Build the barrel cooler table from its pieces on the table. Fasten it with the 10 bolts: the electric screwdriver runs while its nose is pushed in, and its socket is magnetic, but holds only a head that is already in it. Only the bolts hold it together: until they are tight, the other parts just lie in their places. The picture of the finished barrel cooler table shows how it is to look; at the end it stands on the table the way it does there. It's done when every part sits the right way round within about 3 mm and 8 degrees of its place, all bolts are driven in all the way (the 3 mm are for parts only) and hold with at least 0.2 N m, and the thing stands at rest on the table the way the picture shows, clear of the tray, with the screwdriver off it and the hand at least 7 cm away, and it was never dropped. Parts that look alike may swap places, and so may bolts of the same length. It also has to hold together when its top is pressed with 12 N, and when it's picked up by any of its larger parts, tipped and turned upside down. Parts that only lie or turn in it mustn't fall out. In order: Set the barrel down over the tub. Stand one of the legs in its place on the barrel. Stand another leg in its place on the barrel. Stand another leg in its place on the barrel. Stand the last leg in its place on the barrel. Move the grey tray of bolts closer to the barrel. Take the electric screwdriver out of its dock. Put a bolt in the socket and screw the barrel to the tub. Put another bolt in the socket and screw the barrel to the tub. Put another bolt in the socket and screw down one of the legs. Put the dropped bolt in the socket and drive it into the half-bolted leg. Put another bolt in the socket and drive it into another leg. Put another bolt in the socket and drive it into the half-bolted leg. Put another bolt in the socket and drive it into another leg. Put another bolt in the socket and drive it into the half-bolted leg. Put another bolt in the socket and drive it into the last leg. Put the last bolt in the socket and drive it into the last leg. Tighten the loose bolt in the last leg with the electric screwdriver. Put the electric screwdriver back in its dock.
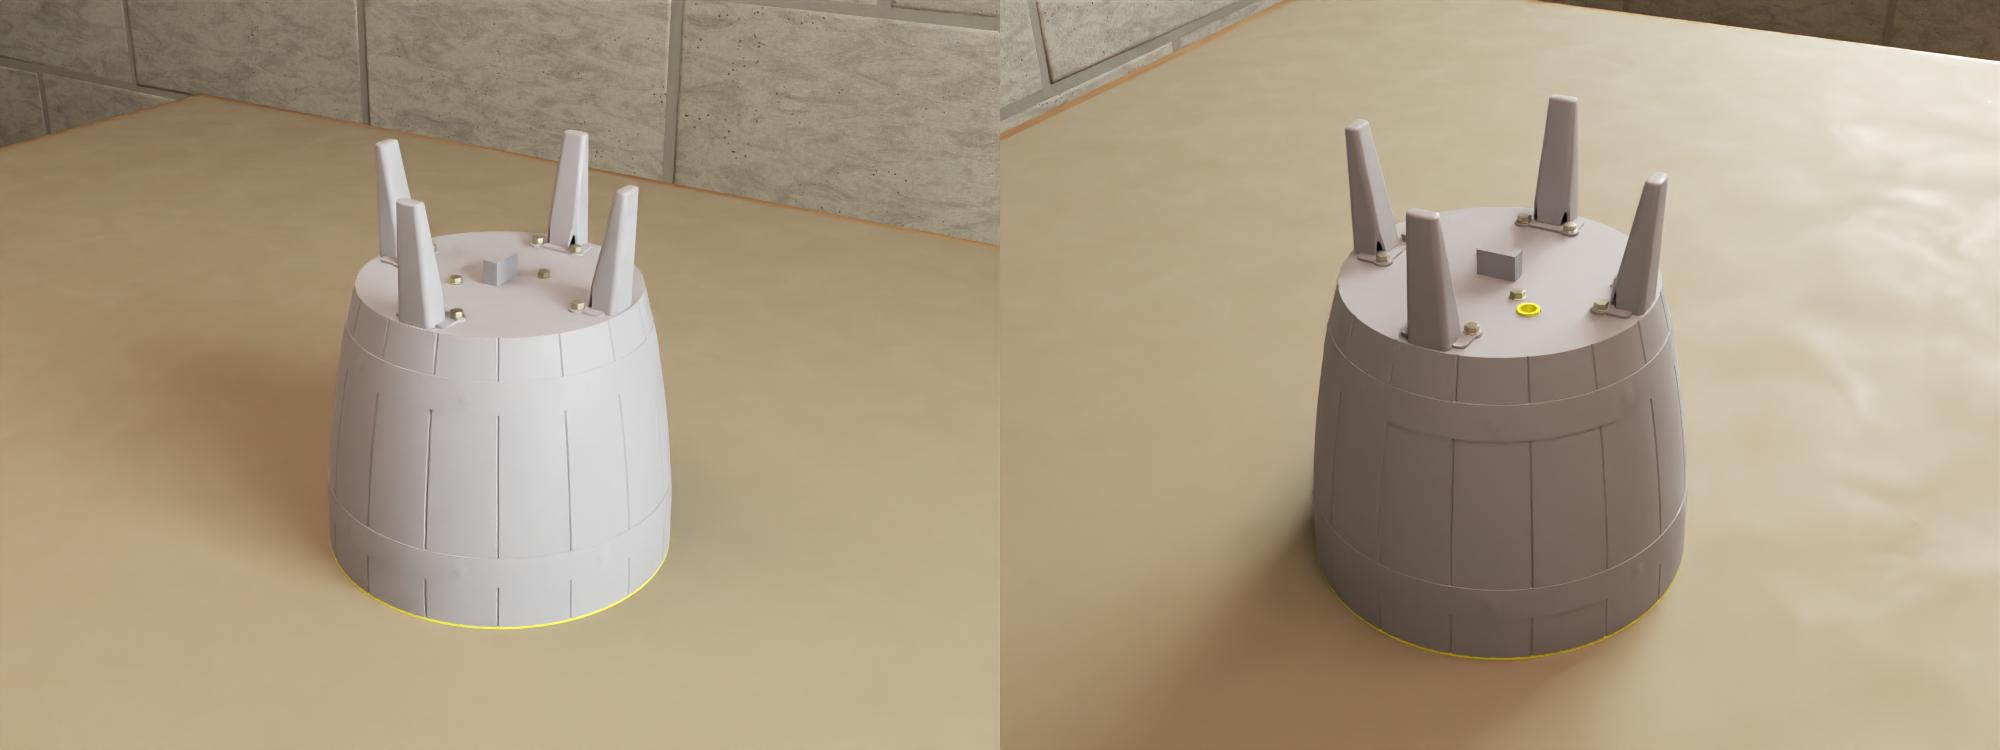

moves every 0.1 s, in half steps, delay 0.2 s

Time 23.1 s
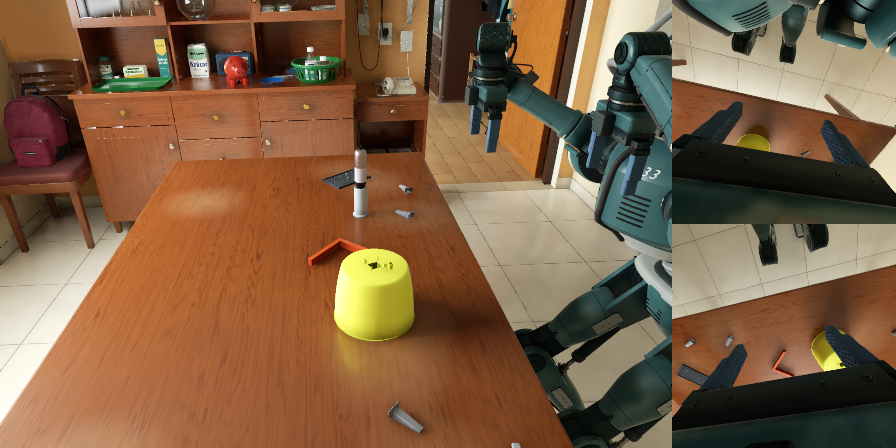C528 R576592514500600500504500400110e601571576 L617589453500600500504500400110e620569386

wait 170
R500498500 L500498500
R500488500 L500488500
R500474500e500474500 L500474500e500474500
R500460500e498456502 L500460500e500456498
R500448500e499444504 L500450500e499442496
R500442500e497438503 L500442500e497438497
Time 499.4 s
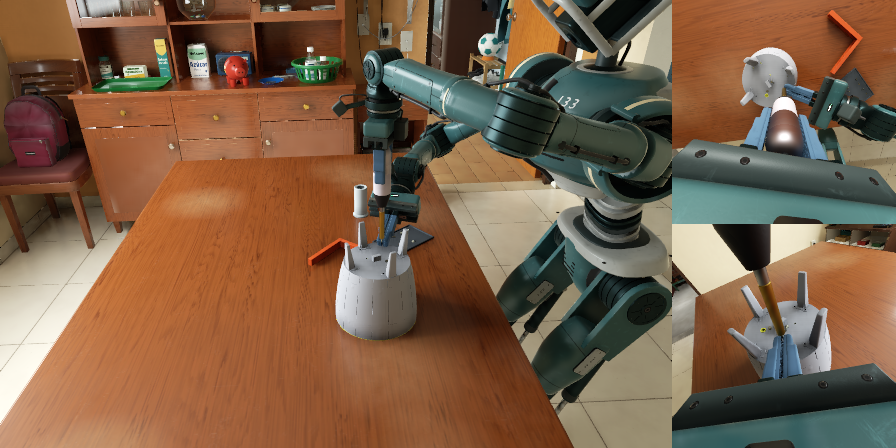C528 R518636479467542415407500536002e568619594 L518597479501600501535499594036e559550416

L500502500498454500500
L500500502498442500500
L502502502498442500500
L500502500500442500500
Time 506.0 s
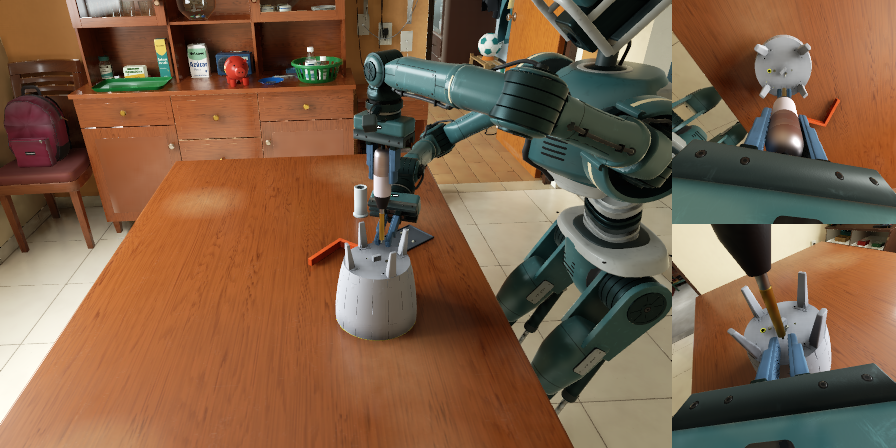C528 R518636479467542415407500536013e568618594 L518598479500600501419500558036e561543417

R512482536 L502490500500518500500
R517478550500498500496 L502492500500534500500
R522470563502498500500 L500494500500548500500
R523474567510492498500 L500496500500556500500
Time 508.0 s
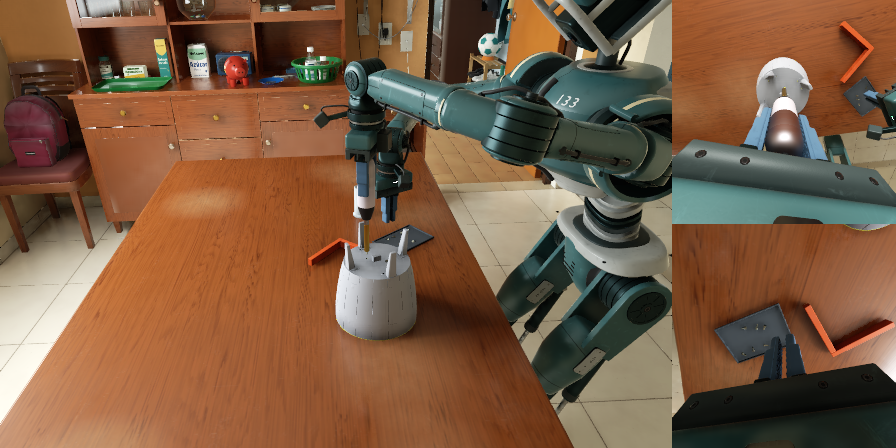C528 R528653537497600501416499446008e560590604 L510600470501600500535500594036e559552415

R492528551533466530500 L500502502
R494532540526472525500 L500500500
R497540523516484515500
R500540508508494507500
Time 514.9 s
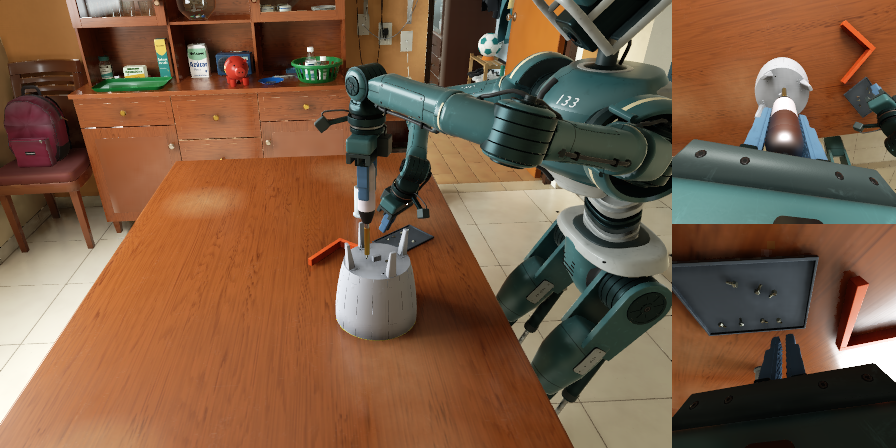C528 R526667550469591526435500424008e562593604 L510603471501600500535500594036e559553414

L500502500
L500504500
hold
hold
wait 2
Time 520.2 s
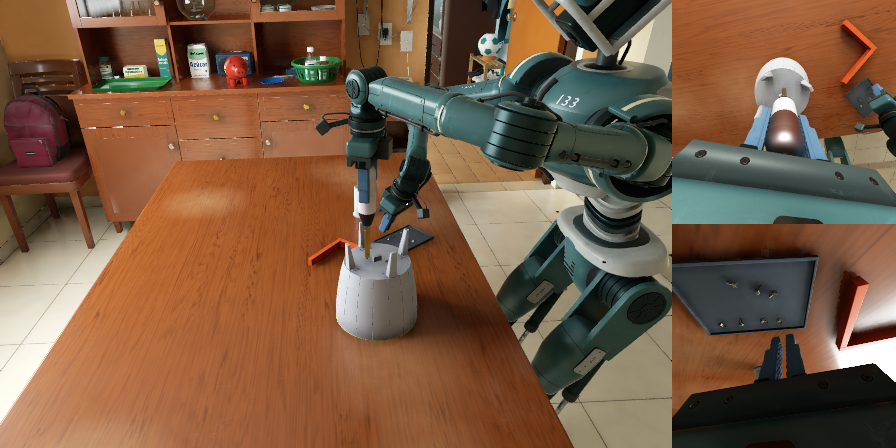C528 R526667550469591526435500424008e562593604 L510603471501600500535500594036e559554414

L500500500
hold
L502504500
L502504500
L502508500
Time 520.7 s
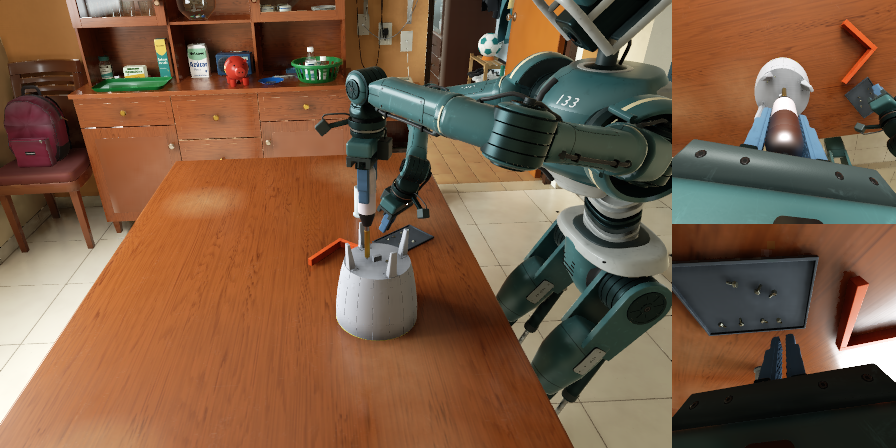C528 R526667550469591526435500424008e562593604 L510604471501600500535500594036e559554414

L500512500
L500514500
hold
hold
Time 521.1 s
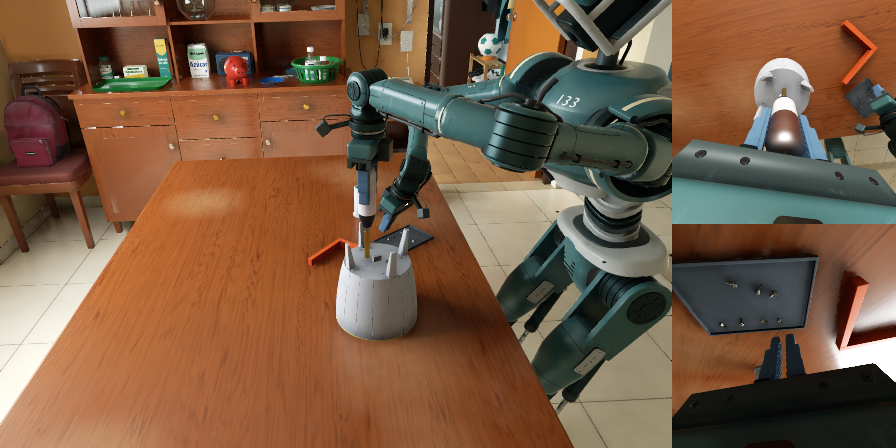C528 R526667550469591526435500424008e562593604 L510604471500600500535500594036e559554414

hold
hold
hold
hold
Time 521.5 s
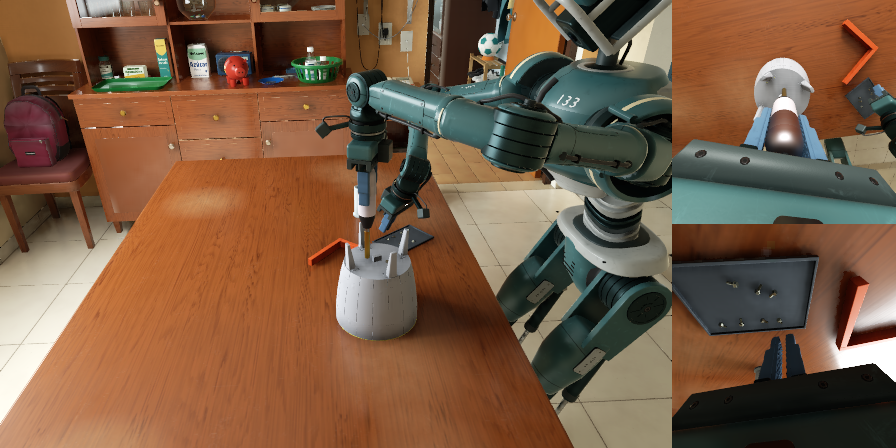C528 R526667550469591526435500424008e562593604 L510605471501600500535500594036e558555414

hold
hold
hold
hold
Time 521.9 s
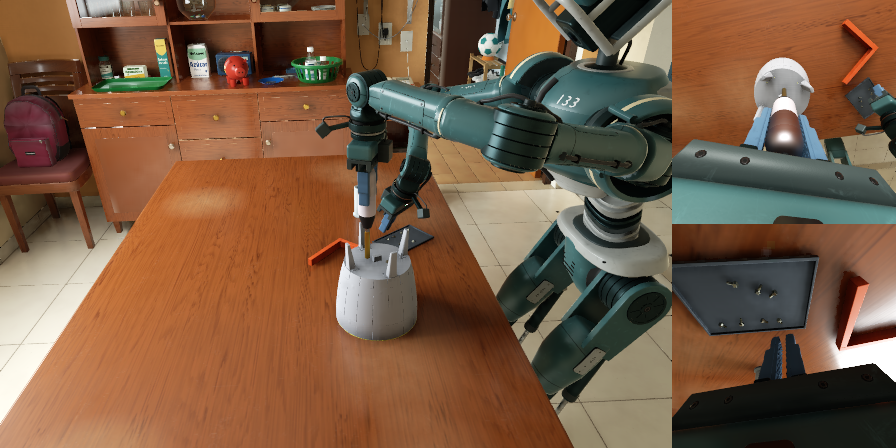C528 R526667550469591526435500424008e562593604 L510605471501600500535500594036e558555414

hold
hold
hold
hold
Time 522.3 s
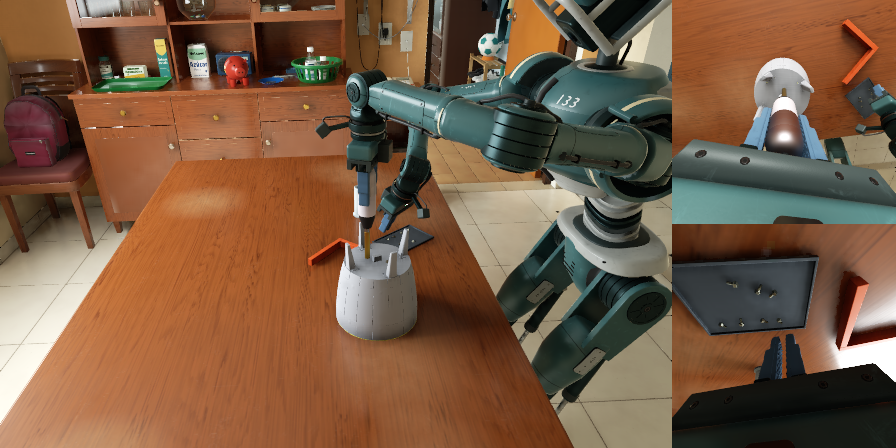C528 R526667550469591526435500424008e562593604 L510605471501600500535500594036e558555414

hold
hold
L500508498
hold
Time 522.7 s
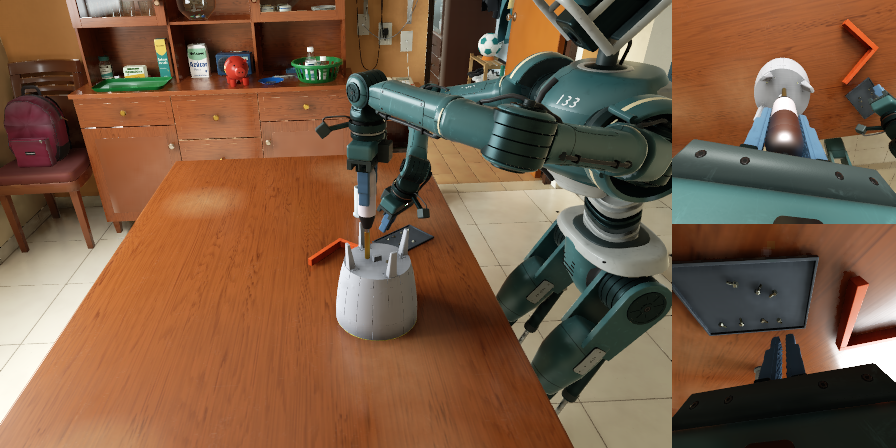C528 R526667550469591526435500424008e562593604 L510605471501600500535500594036e558555414

hold
L500508500
hold
hold
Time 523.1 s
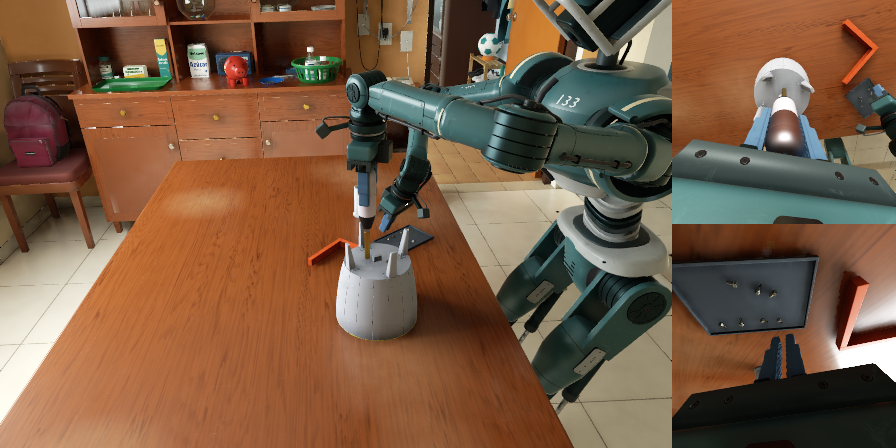C528 R526667550469591526435500424008e562593604 L510605471501600500535499594036e559555414

L500508500
hold
hold
hold
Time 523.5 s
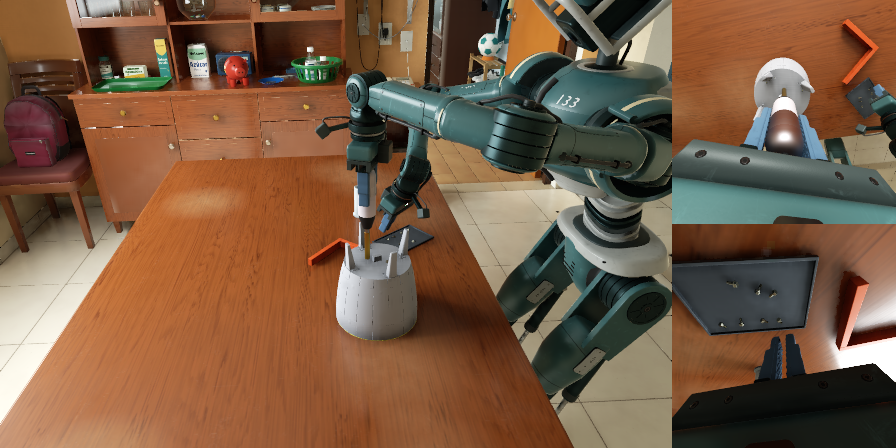C528 R526667550469591526435500424008e562593604 L510605471501600500535500594036e558555414

L500510498
hold
hold
hold
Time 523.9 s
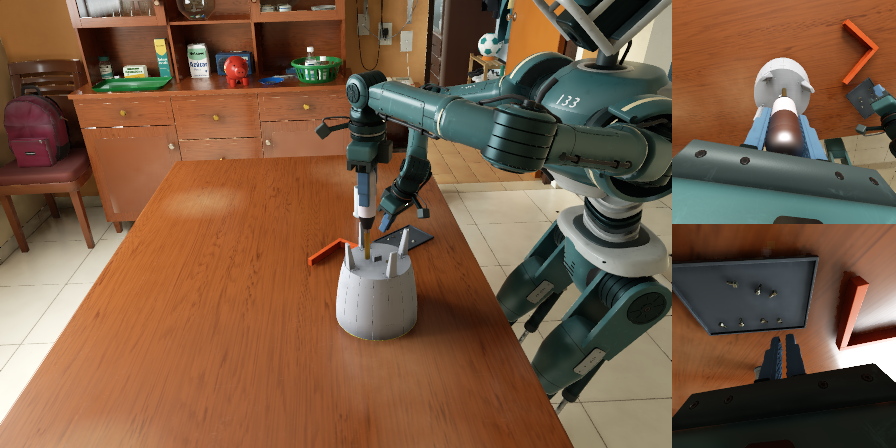C528 R526667550469591526435500424008e562593604 L510605471501600500535500594036e558555414

L500508500
hold
hold
hold
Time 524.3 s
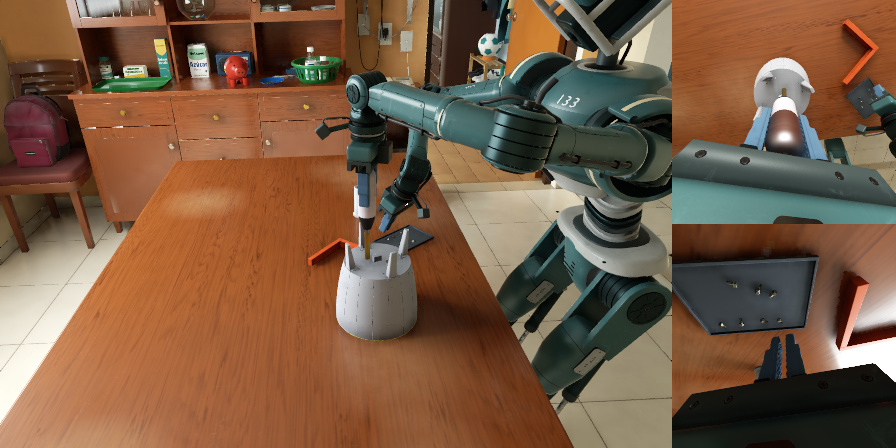C528 R526667550469591526435500424008e562593604 L510605471501600500534500594036e558555414

hold
hold
hold
hold
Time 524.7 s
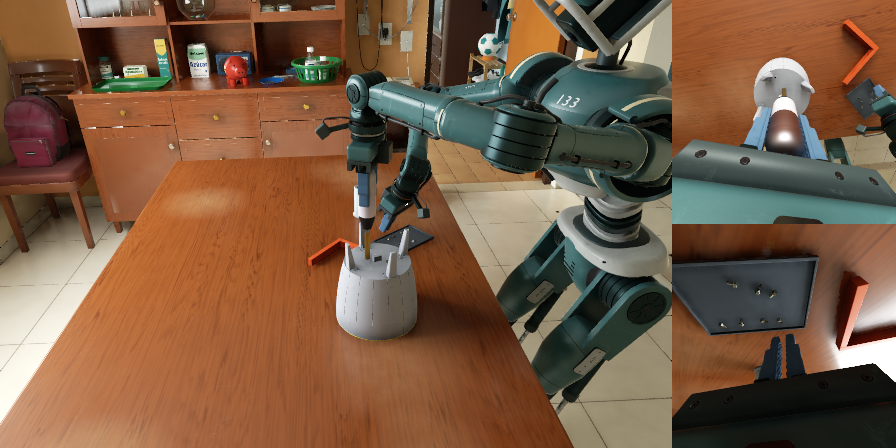C528 R526667550469591526435500424008e562593604 L510605471501600500535500594036e558555414

hold
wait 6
L500506500
L500502500e502494500
L500498500
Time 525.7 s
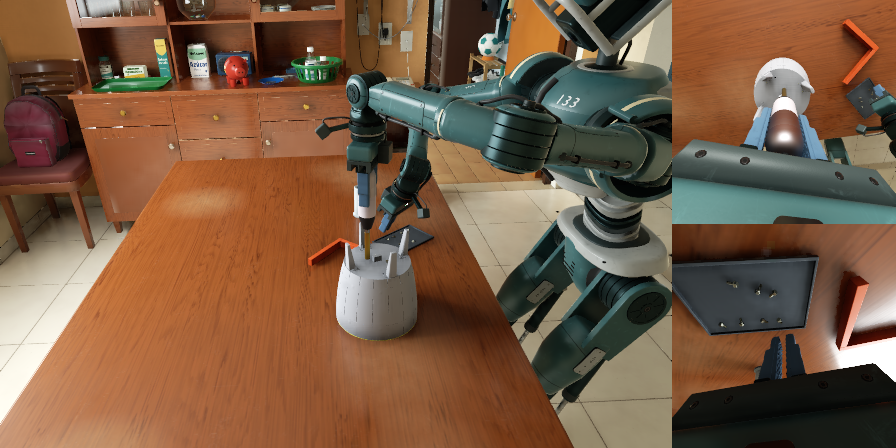C528 R526667550469591526435500424008e562593604 L510605471501600500535500594036e558555414

L500498500
hold
L500500500
hold
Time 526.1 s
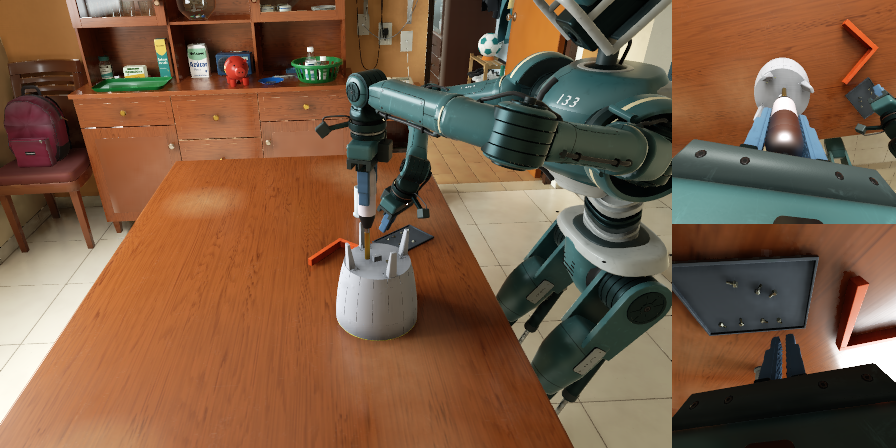C528 R526667550469591526435500424008e562593604 L510605471501600500535500594036e559554414

hold
hold
hold
hold
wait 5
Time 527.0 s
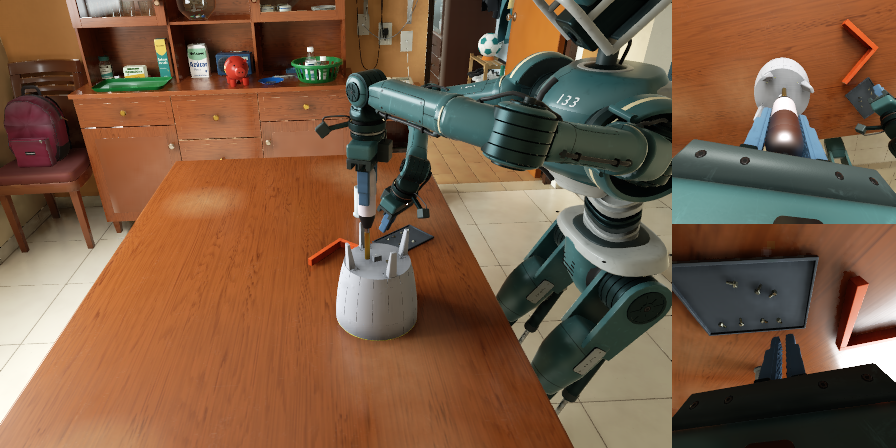C528 R526667550469591526435500424008e562593604 L510605471501600500535500594036e559554414

hold
hold
hold
R500504500
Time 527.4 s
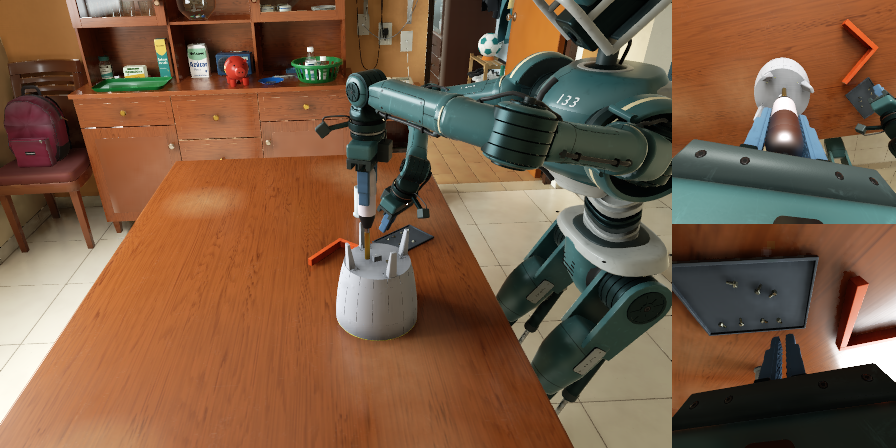C528 R526667550469591526435500424008e562593604 L510605471501600500535500594036e559554414

R500510500
R500518500500502500500
R500522502
R500522502500502500500
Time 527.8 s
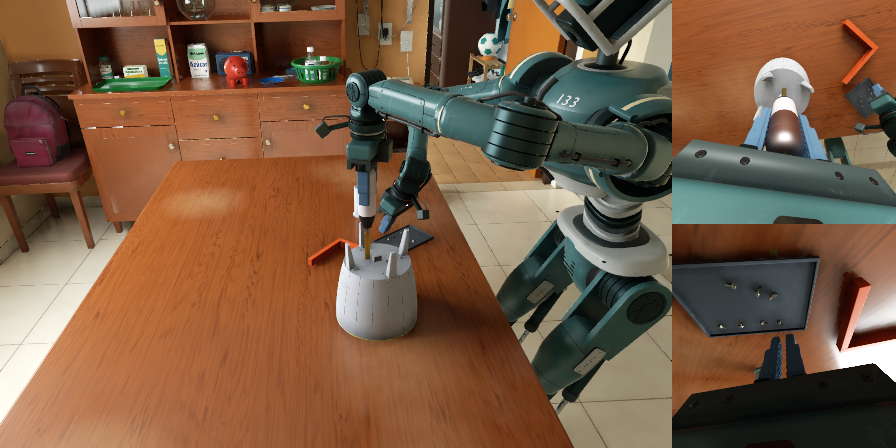C528 R526668550469591526435500424008e562593604 L510605471501600500535500594036e559554414

R500518502500502500500
R500512502
R498508502
R500506500
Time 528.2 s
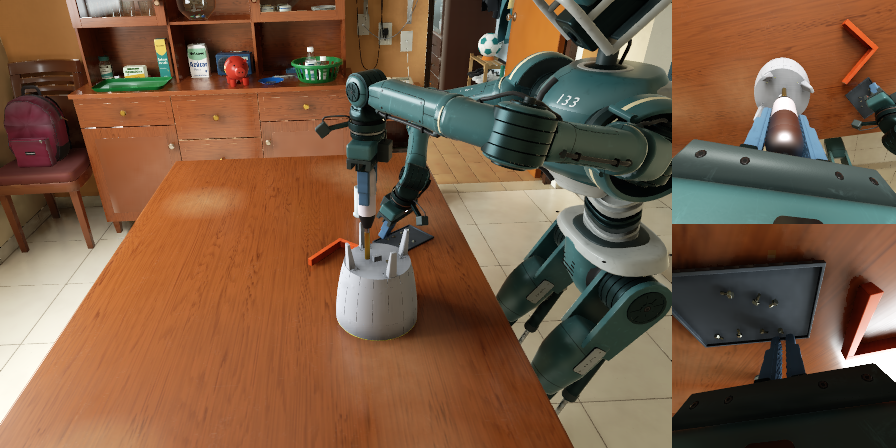C528 R526672550469591527434500425008e562596603 L510605471501600500535500594036e559554414

R502506498
R502504498
R502502500
hold
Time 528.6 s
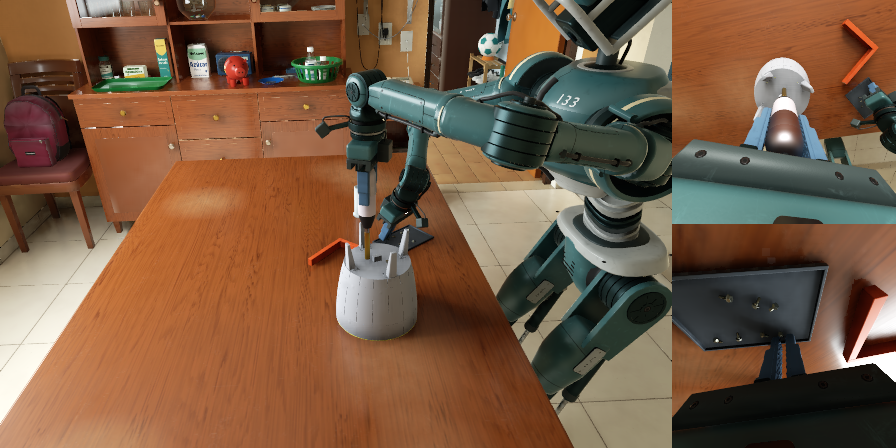C528 R526673550469591527434500425008e562596603 L510605471501600500535500594036e559554414

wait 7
R500502500500500500493
hold
hold
hold
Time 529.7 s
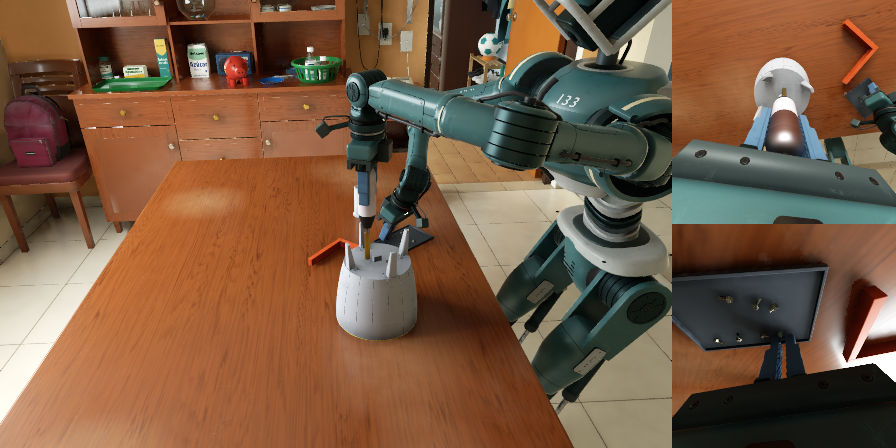C528 R526673550469591527434500425006e562596603 L510605471501600500535500594036e559554414

hold
R500500500 L500498500
hold
hold
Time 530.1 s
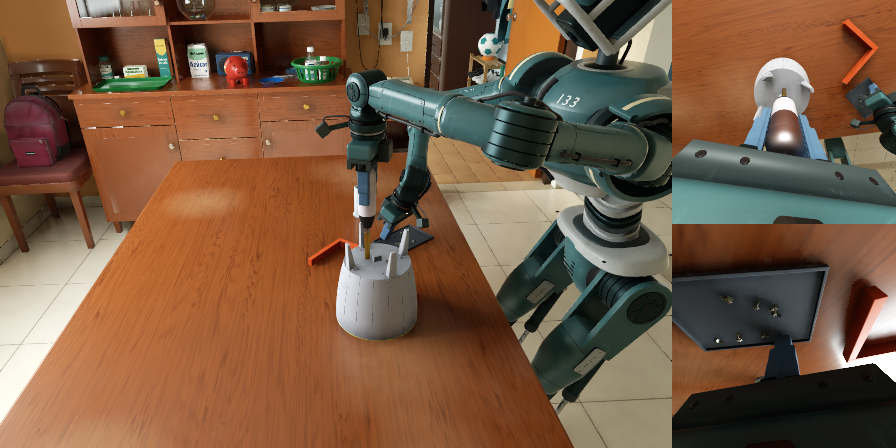C528 R526673550469591527434500425000e562596603 L510605471501600500535500594036e559554414

hold
hold
hold
hold
R500502500
hold
R500504500
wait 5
R500504500500500500514
R500504500500500500510
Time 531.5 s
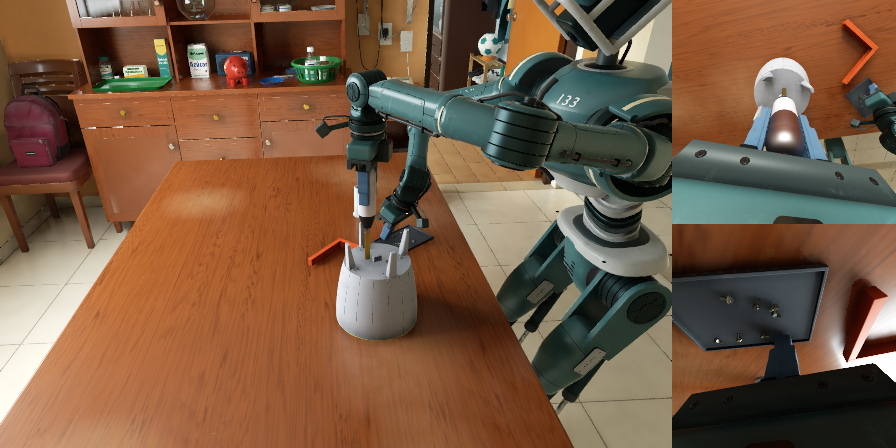C528 R526673550469591527434500425000e562596603 L510605471501600500535500594036e559554414

hold
hold
hold
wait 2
R500496502
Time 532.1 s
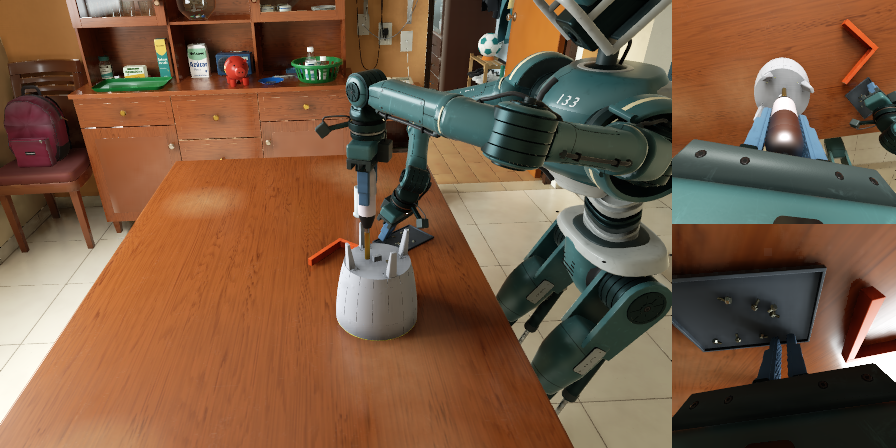C528 R526673550469591527434500425010e562596603 L510605471501600500535499594036e559554414

R500488502
R498474500
R500466498
R500464498
R500470500
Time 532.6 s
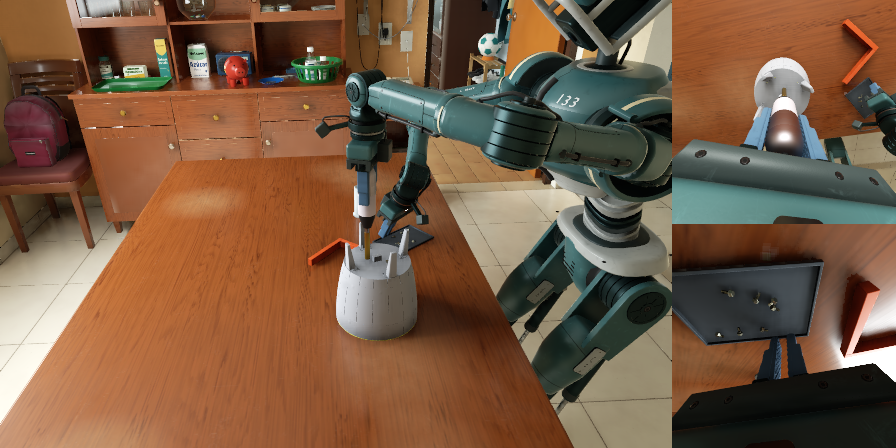C528 R526669550469591527434500425010e562594604 L510605471501600500535500594036e559554414

R500478500
R502486500
hold
hold
